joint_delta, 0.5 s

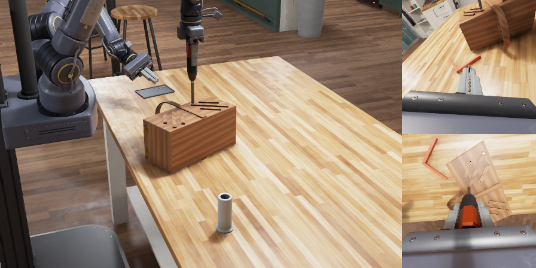R joints -17 29 -6 90 -18 66 20, 489 -159 1074, 0 0 -100, 0 -100 0, 32. L joints 51 54 24 119 74 34 -22, 437 145 906, 46 -81 -37, -85 -28 -44, 2. Torso joints 580. Base. Camera -83 -1859 1673, 30 85 -44, 94 -34 -1

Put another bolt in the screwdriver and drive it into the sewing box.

R504501500507503490498469 L498569537526604553644499 B500500500
